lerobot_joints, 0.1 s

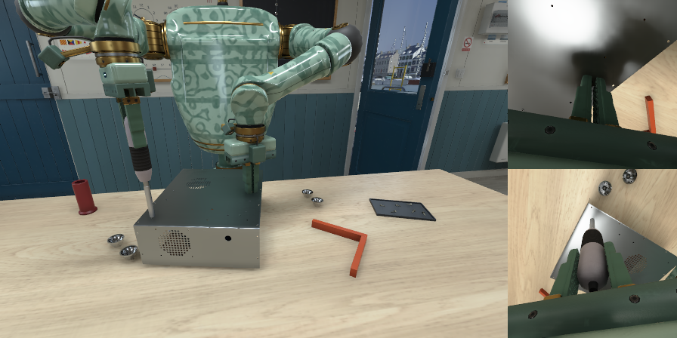R joints 99 33 -99 83 -116 100 -103, 539 -183 269, -1 2 -100, -86 -52 0, 31. L joints 89 12 -111 84 108 -79 116, 460 32 120, 0 0 -100, -32 95 0, 5. Torso joints 370. Base. Camera 981 -32 364, -93 13 -35, 14 99 -1
{"right_j1.pos": 99.5, "right_j2.pos": 32.8, "right_j3.pos": -98.6, "right_j4.pos": 82.8, "right_j5.pos": -115.9, "right_j6.pos": 100.5, "right_j7.pos": -102.5, "right_grip.pos": 28, "left_j1.pos": 88.5, "left_j2.pos": 11.9, "left_j3.pos": -111.0, "left_j4.pos": 84.0, "left_j5.pos": 107.7, "left_j6.pos": -79.3, "left_j7.pos": 115.8, "left_grip.pos": 4, "t1.pos": 370.0, "forward.pos": 0.0, "left.pos": 0.0, "turn_left.pos": 0.0}

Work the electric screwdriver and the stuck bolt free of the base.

{"right_j1.pos": 99.8, "right_j2.pos": 31.2, "right_j3.pos": -99.7, "right_j4.pos": 81.4, "right_j5.pos": -116.0, "right_j6.pos": 102.0, "right_j7.pos": -103.3, "right_grip.pos": 0, "left_j1.pos": 87.9, "left_j2.pos": 11.8, "left_j3.pos": -111.0, "left_j4.pos": 83.4, "left_j5.pos": 107.3, "left_j6.pos": -78.8, "left_j7.pos": 115.2, "left_grip.pos": 3, "t1.pos": 369.4, "forward.pos": 0.0, "left.pos": 0.0, "turn_left.pos": 0.0}
